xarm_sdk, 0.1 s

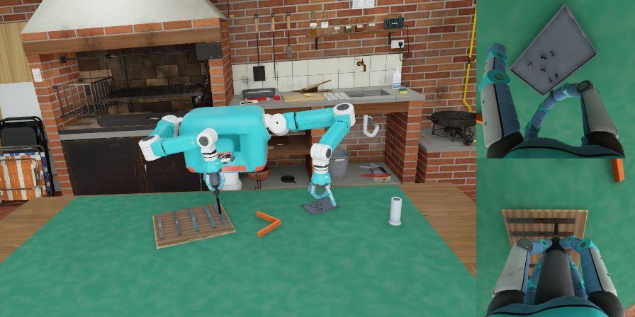R 447 20 934, -3 6 -100, 93 -37 -5, 23, tips 0 -17 123, 17 0 123, 0 19 122, -19 0 123. L 339 461 822, 0 0 -100, -53 85 0, 0, tips 0 5 111, 87 0 116, 0 -6 111, -91 0 113. Base. Camera 1813 335 1543, -93 -14 -33, -13 99 -7
right.set_servo_cartesian([447.1, 19.9, 933.5, -177.3, -2.4, 68.4])
right.set_gripper_position(153)
right.move_thumb(0.0, -16.9, 122.7)
right.move_index(17.2, 0.0, 122.8)
right.move_middle(0.0, 19.2, 122.4)
right.move_ring(-18.9, 0.0, 123.0)
left.set_servo_cartesian([339.3, 461.1, 821.6, -179.9, 0.2, -148.0])
left.set_gripper_position(0)
left.move_thumb(0.0, 5.4, 110.7)
left.move_index(86.6, 0.0, 115.6)
left.move_middle(0.0, -6.0, 110.7)
left.move_ring(-90.7, 0.0, 113.4)
base.move(0.0, 0.0, 0.0)

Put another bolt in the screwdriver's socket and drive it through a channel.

right.set_servo_cartesian([466.3, -16.8, 926.6, -170.3, -13.5, 67.4])
right.set_gripper_position(51)
right.move_thumb(1.0, 5.2, 109.6)
right.move_index(-13.7, -6.0, 101.8)
right.move_middle(6.0, -6.8, 106.9)
right.move_ring(7.2, -6.0, 108.0)
left.set_servo_cartesian([353.2, 429.5, 829.1, -179.4, 0.1, -168.1])
left.move_thumb(0.0, 4.2, 109.8)
left.move_index(87.2, 0.0, 115.2)
left.move_middle(0.0, -3.4, 108.9)
left.move_ring(-90.5, 0.0, 113.7)
base.move(-0.3, 0.0, 0.0)
